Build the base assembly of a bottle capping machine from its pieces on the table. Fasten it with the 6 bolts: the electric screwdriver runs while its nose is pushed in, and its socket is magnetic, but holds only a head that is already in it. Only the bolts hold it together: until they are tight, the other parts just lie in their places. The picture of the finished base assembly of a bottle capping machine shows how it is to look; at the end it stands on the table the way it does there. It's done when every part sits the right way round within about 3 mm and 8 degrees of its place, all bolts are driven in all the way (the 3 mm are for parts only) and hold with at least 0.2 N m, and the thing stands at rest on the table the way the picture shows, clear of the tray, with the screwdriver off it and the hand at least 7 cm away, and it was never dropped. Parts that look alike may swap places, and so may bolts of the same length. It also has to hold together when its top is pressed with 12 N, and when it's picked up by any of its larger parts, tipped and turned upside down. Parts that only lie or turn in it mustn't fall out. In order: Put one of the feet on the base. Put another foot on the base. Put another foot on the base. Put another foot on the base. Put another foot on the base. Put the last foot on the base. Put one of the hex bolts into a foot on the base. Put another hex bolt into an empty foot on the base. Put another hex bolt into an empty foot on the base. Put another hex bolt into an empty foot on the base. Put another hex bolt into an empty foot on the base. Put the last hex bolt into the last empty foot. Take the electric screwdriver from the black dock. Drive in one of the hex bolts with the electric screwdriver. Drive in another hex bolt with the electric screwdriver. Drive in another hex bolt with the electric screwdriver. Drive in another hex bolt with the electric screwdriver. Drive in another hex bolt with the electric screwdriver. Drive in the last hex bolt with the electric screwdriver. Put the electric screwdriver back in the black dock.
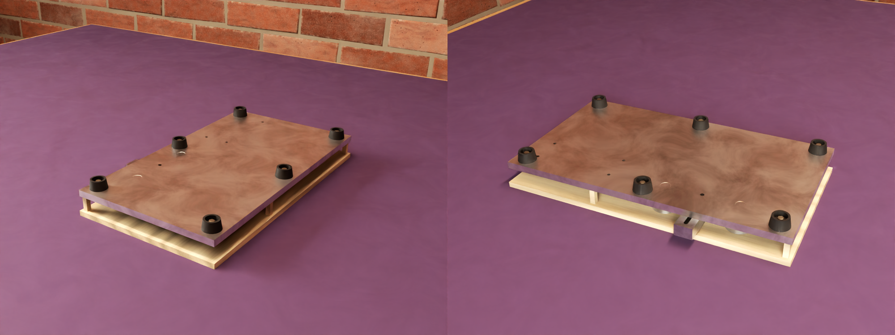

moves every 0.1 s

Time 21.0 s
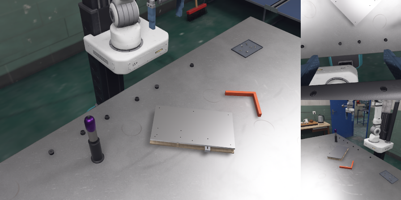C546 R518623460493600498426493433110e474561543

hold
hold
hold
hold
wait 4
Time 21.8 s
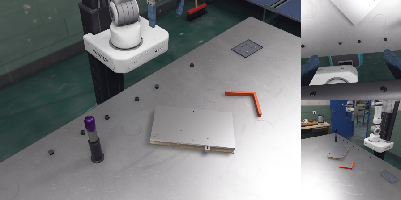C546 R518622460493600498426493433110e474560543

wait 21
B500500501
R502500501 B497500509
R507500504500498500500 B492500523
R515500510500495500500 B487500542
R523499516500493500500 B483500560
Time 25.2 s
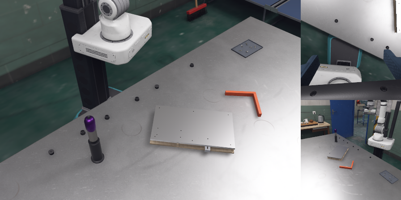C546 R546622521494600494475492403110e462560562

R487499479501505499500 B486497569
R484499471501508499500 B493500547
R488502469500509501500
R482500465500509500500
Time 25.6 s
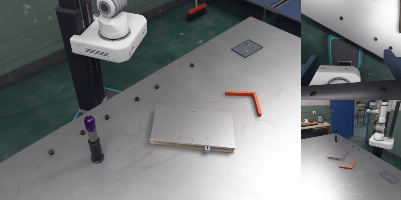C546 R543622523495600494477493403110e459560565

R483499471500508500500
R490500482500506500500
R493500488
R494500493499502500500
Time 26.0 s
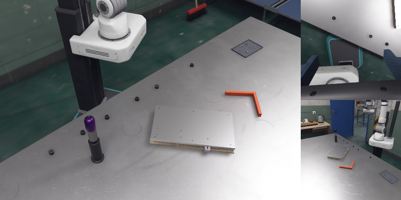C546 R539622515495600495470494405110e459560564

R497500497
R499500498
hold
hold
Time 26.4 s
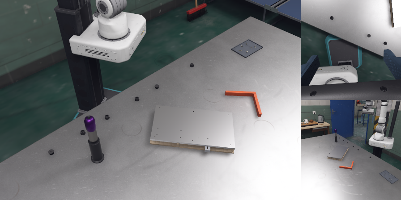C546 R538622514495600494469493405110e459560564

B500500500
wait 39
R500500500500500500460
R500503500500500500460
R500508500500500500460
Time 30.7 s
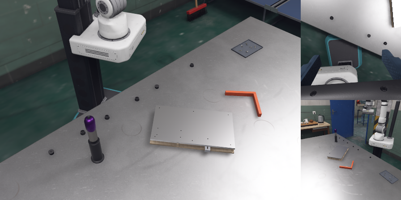C546 R538623514495600494469493405099e459560564

R500518501500500500460
R501528502500500500460
R502540504500499500460
R503547505500498500460
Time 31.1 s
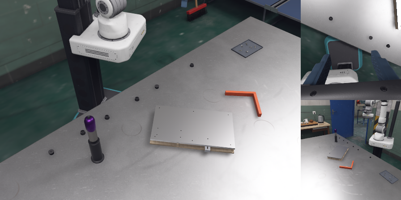C546 R539635515495600494470493405063e460560564

R505550506500497500464
R507550507500497500500
R509550511500496500500
R511550514500495500500
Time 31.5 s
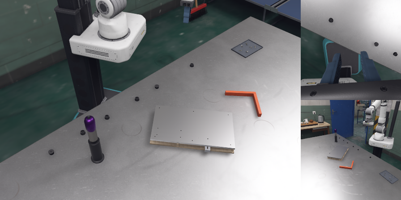C546 R542656518495600494475493404032e465561561

R513549517500494499500
R515548517500494499500
R515547519500494500500
R515547520500493500500
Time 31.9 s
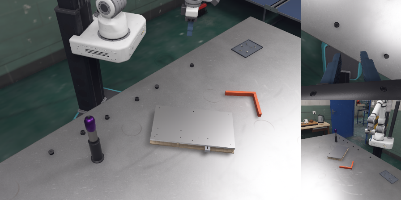C546 R547673525495600494482493402032e475562557

R514547520501493500500
R512547519501494499500
R511549516500495499500
R510549513500495499500
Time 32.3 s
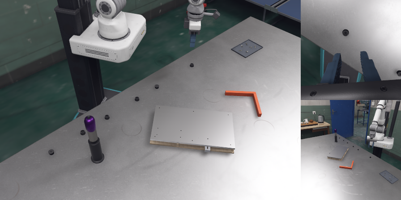C546 R552695533496600493491493401032e489567553

R508550510500496500500
R507549507500497500500
R505544505
R503537504
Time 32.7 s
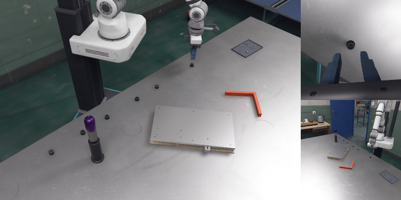C546 R555714536496600493495493400032e505575549

R501528502
R500521501
R500513500
R500507500
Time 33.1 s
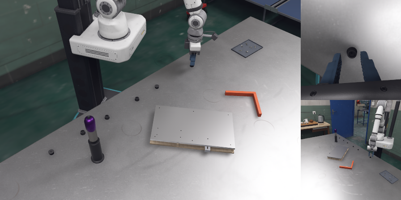C546 R555722536496600493495493400032e512580547

hold
hold
R500500500
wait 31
R500503500
R500506499
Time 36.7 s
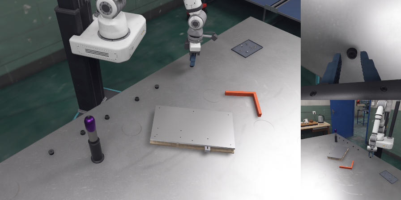C546 R555722536496600493495493400032e513580546

R501508499
R501507499
R500505499
R500504499500499500496
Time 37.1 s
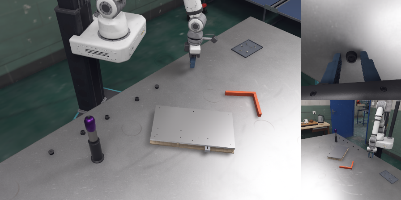C546 R555725536496600493495493400032e515582545

R500502500
R500500500500500500496
R500499500500500500496
R500500500500500500496
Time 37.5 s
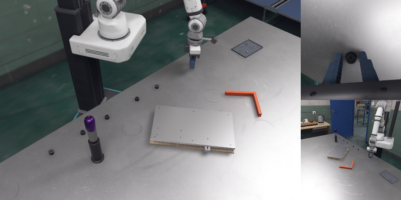C546 R555726536496600493495493400027e516583545

R500500500500500500496
R500500500500500500496
R500499500500500500496
R500500500500500500496
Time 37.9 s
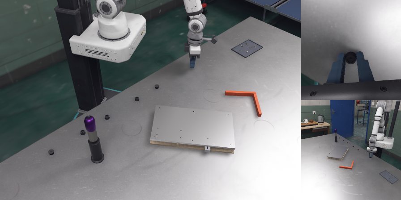C546 R555726536496600493495493400019e516583545

hold
R499500500500500500496
R499500500500500500505
hold
R500500500
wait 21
R500498500
R500494499
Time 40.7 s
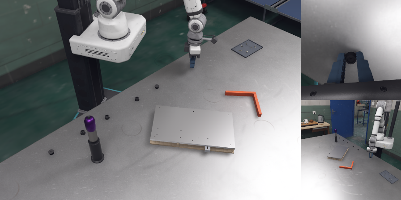C546 R555726536496600493495493400018e516583545

R502486495500501500500
R503479490500502500500
R507472481500504500500
R510469472500505500500
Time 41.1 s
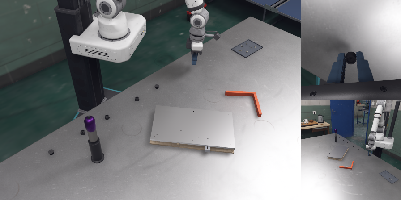C546 R557716530496600494492493401018e511579545

R514470461500506500500
R515476455500507500500
R516481451500508500500
R516485449500509500500
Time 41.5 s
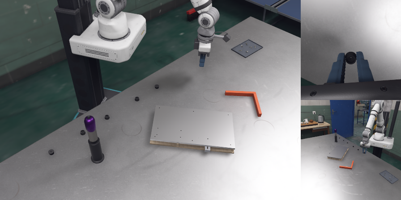C546 R563707512496600495482494402018e507578539

R515488448500509500500
R514491448499508500500
R515494448499508500500
R517496449499509500500
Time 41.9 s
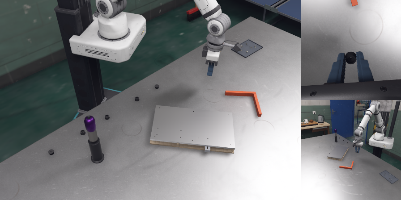C546 R570703491495600495470494405018e509583530

R517499449500509500500
R517501449500509500500
R517503449500509500500
R517505449499509500500
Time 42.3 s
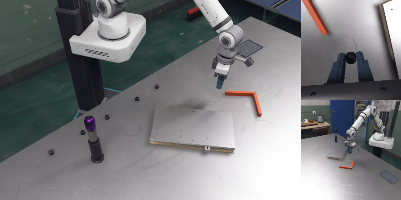C546 R577704470494600496458494409018e513593519

R516508449499508500500
R516510451499508499500
R514513457500507499500
R512516464499506500500
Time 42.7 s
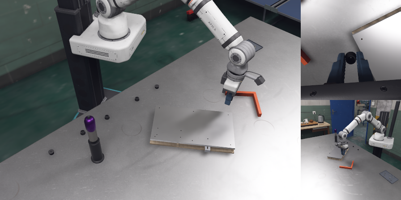C546 R583708451494600497449494414018e518608508

R508516474499504500500
R505515484499503500500
R502511492
R501507497
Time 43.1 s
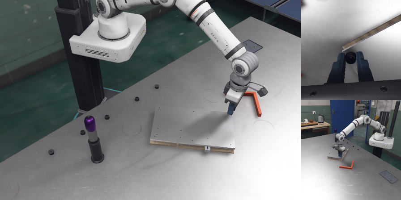C546 R585714445493600496446493416018e521618503

R500503499500500499500
hold
hold
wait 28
R500501501
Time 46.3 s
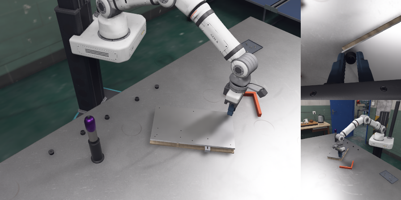C546 R585714445494600496446494416018e521618502

R498504501
R497506501
R496507501
R496507502
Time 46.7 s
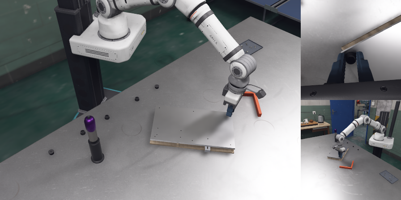C546 R584716445494600496446494416018e520618502

R497505501
R499503500
hold
R500500500500500500514
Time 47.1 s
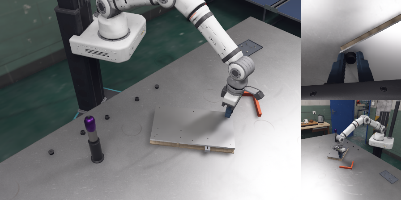C546 R583718445494600496446494416018e520618502

hold
hold
hold
hold
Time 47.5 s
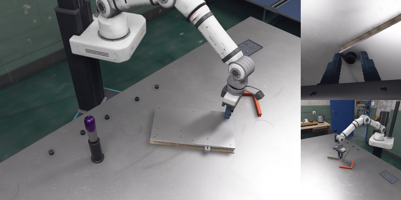C546 R583718445494600496446494416032e520618502

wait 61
R500499501
R500496501
R499490502500500501500
R494482504501499502500
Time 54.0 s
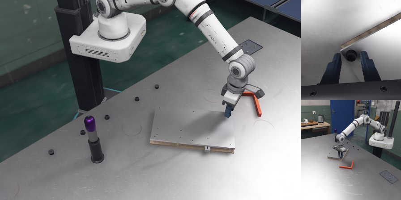C546 R583715446493600496446493416032e520617503

R486476509503497504500
R473476517504494507500
R464479524505492510500
R457485529506491512500
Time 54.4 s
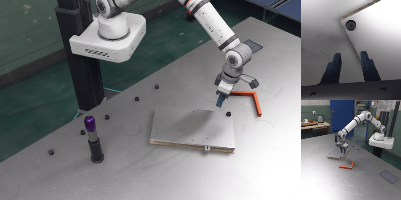C546 R572707453483599501454493411032e517608506

R455489531507491513500
R453494532507491514500
R453496533506490514500
R452498534505490514500
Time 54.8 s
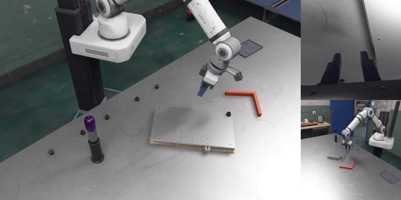C546 R556705465468594505465493406032e512599511

R452500534505490514500
R452502533505491515500
R453505532504490515500
R454508531503490515500
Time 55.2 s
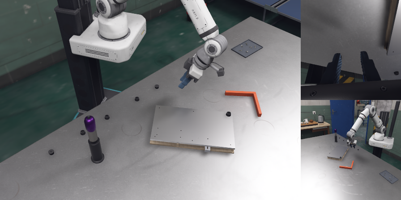C546 R534707480447585504481494402032e510592516

R455511531503490515500
R457514529503491514500
R460518527502492513500
R466521523501493511500
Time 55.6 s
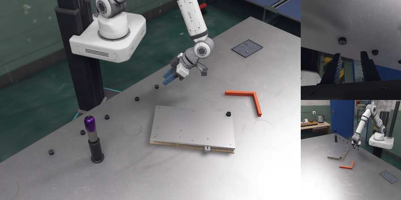C546 R518712490434575500493494400032e511591519

R475521518501495509500
R484520511501497505500
R491516506500498503500
R496510502
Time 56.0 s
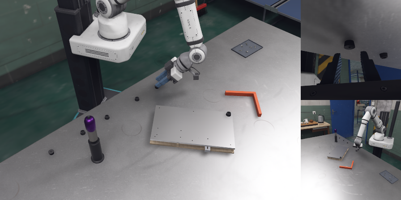C546 R510721496427569497499495400032e515595518

R499505501
R500502500
hold
hold
R500500500
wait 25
R500501500
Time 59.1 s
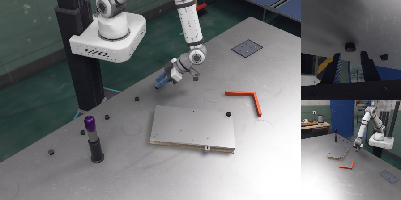C546 R510722496427569497499495400032e516596518

R500503500
R500505500
R500505500
R500505500
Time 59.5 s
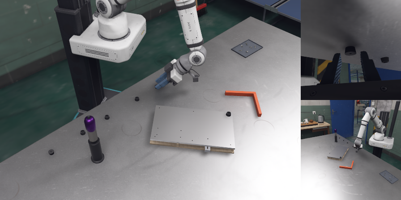C546 R510724496427569497499495400032e516597517

R500505500
R500505500
R500504500
R500503500
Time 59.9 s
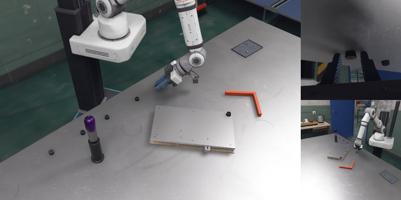C546 R510726496427569497499495400032e517599516

R500503500
R500503500
R500500500
hold
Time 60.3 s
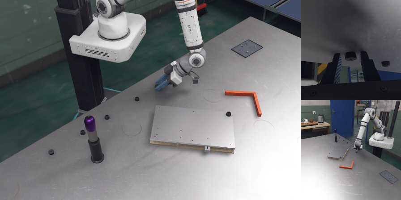C546 R510726496427569497499495400032e518599516

hold
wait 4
R500499500500500500496
hold
hold
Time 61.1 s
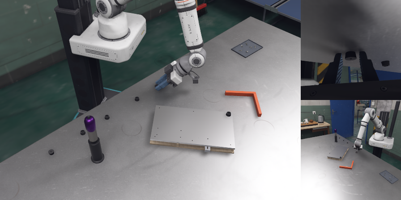C546 R510726496427569497499495400028e517599516

R500499500500500500496
hold
R500499500500500500496
R500500500
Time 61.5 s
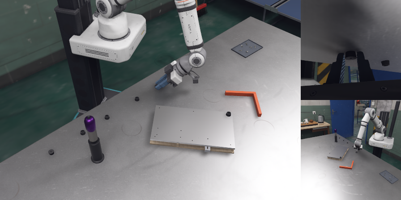C546 R511726496427569497499495400020e517599516

R500500500500500500496
hold
R500500500500500500496
R500500500500500500505
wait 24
R500499500
R500496500
R502490497500500498500
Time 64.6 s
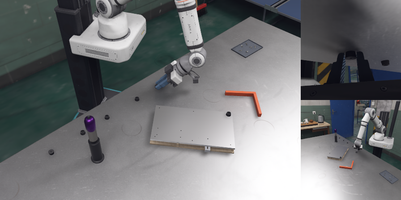C546 R511726496427569497499495400019e517599517

R506482493500499494500
R510476488500498490500
R515474482499497486500
R518476477499497483500
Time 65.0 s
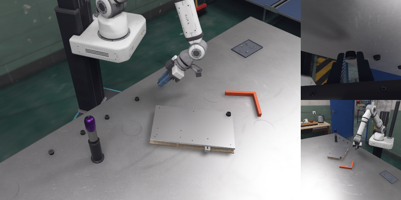C546 R514717491436577495501494400019e510590519

R519481475500497481500
R519486475500497481500
R520489475500497481500
R521491475500496480500
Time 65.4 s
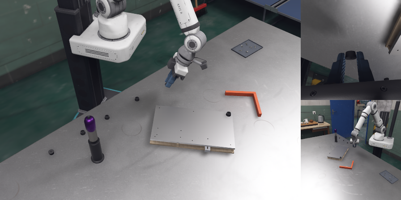C546 R522710481459591493504494400019e501583521

R521493475501496480500
R520495475501496480500
R521497474501497481500
R520498475501497480500
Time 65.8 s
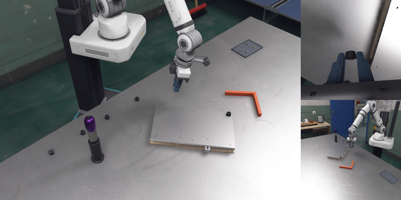C546 R530707471485599492507493400019e495582518

R521499475502497480500
R520500475502496480500
R520500475502496481500
R520501476502496481500
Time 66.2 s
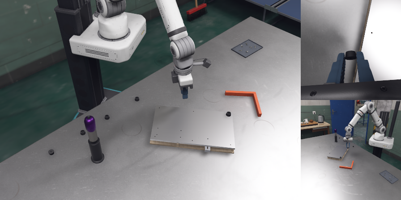C546 R537706463508600495510494401019e491584512

R520502476503497480500
R520505475503497480500
R520507474503497480500
R520509476503496481500
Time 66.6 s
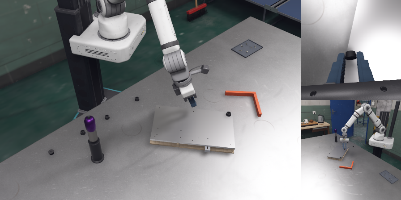C546 R546707451537593500514494401019e490591503

R519512478503496482500
R516514482503497485500
R511514487502498489500
R507512493501499494500
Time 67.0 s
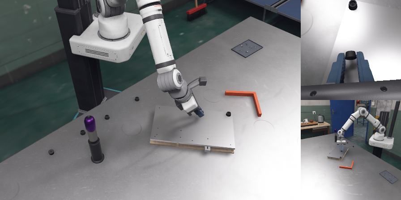C546 R551712443555583505517495402019e490601493

R503508497500500497500
R501505500
hold
hold
